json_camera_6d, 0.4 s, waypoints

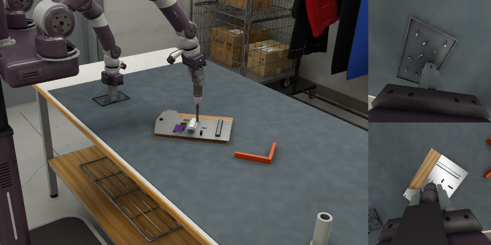R 57 -166 1762, 22 79 58, 55 39 -74, 39. L -329 -112 2044, -6 91 41, 79 29 -54, 2. Base. Camera 845, 2 -89 -45
{"right": {"position": [0.057, -0.166, 1.762], "rotation": [0.803, -0.484, 0.348, 0.553, 0.386, -0.738], "gripper": 0.039}, "left": {"position": [-0.329, -0.112, 2.044], "rotation": [0.609, -0.289, 0.738, 0.790, 0.295, -0.537], "gripper": 0.002}, "base": [0.000, 0.000, 0.000]}

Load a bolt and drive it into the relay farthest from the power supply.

{"right": {"position": [0.057, -0.169, 1.761], "rotation": [0.803, -0.485, 0.347, 0.554, 0.389, -0.736], "gripper": 0.029}, "left": {"position": [-0.328, -0.112, 2.044], "rotation": [0.609, -0.290, 0.738, 0.791, 0.295, -0.537], "gripper": 0.000}, "base": [0.000, 0.000, 0.000]}
